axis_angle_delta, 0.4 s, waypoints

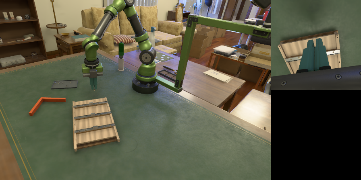R 337 -56 865, -3 -6 -100, -90 44 0, 5. Camera 721 629 1331, -60 -60 -53, -73 69 5

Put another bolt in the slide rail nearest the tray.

position: -1.4 5.8 -1.4; rotation: 0.89 -0.44 0.07 12.7; gripper: 0.0
